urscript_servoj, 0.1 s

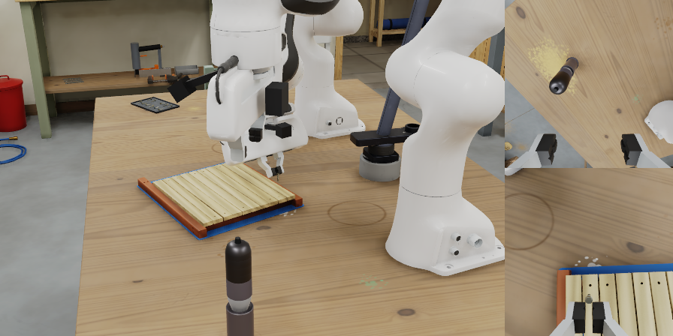R joints 65 20 -3 135 87 26 -127, 294 104 85, -20 52 -83, 95 32 -3, 6. L joints -7 -23 -17 142 -7 61 -50, 438 542 330, 0 0 -100, -50 -86 0, 60. Camera 587 1299 625, -18 -90 -40, -98 21 -2
servoj([1.1372, 0.3552, -0.0483, 2.3492, 1.5269, 0.4458, -2.2209]) # right
rq_move(236) # right
servoj([-0.1293, -0.4031, -0.3004, 2.4770, -0.1308, 1.0580, -0.8652]) # left
rq_move(65) # left

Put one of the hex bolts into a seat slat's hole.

servoj([1.1354, 0.3967, -0.0381, 2.3201, 1.5550, 0.4418, -2.2963]) # right
rq_move(255) # right
